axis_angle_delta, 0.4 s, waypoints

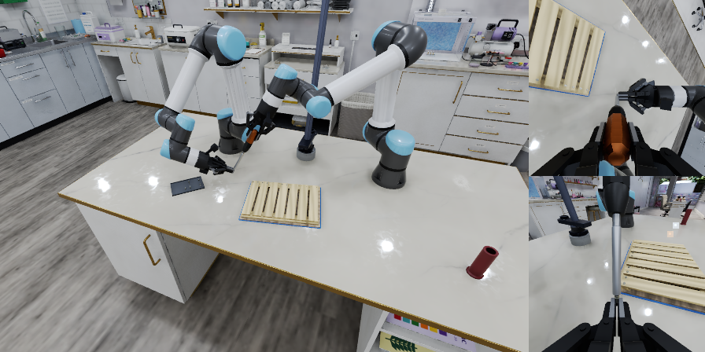R 367 -262 93, -43 77 -47, 87 49 0, 2. L 306 -155 261, 26 -42 -87, 44 -75 49, 29. Camera 1223 292 805, -73 -32 -60, -39 92 -3

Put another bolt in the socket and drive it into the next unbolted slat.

right position: -0.3 0.3 0.2; rotation: 0.25 0.15 0.96 0.1; gripper: 0.1
left position: 0.0 0.0 0.1; rotation: -0.87 -0.49 -0.03 0.1; gripper: 1.0
